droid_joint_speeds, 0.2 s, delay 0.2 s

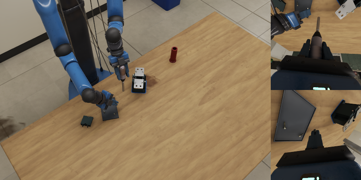R joints 8 11 76 38 -87 -24, 517 -142 67, 10 61 -79, -27 78 57, 3. L joints -38 20 106 -11 -100 18, 526 -79 275, 45 -12 -89, 26 96 0, 39. Torso joints 742. Base. Camera 1242 -577 1359, -45 37 -81, 64 77 -1

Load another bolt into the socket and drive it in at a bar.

[0.13, -0.03, -0.19, 0.52, 0.10, 0.83, 1.00, 0.00, 0.00, 0.00, 0.00, 0.00, 0.00, 0.99, 0.000, 0.000, 0.000, 0.00]
